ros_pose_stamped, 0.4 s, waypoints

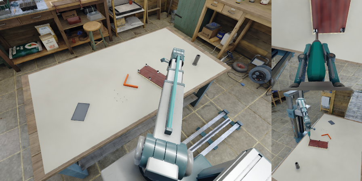R 475 -467 145, 5 3 -100, 26 -97 -1, 28. Base. Camera 17 131 902, 51 -33 -79, -54 -84 0
pose: {position: {x: 0.4752, y: -0.4674, z: 0.1445}, orientation: {x: -0.991, y: -0.129, z: -0.026, w: 0.011}}
gripper: {position: 0.0279}
base: {forward: 0.0000, left: 0.0000, turn_left: 0.000}

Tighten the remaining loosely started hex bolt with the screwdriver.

pose: {position: {x: 0.4737, y: -0.4688, z: 0.1462}, orientation: {x: -0.991, y: -0.129, z: -0.031, w: 0.017}}
gripper: {position: 0.0000}
